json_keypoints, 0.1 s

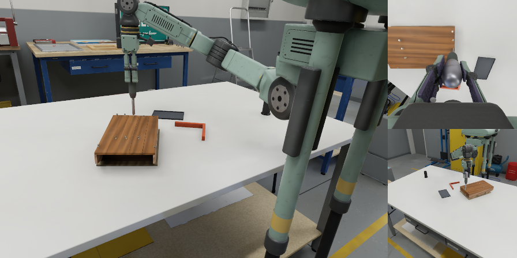R 779 222 226, 0 0 -100, 87 -49 0, 33. Base. Camera -174 598 460, 75 -53 -40, -56 -83 5
{"arm": {"points": [779.3, 222.6, 346.4, 755.7, 235.1, 226.4, 802.2, 209.3, 226.3]}, "base": [0.0, 0.0, 0.000]}

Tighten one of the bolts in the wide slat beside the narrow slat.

{"arm": {"points": [781.1, 221.7, 344.1, 765.9, 229.8, 224.1, 796.4, 212.8, 224.1]}, "base": [0.0, 0.2, 0.000]}
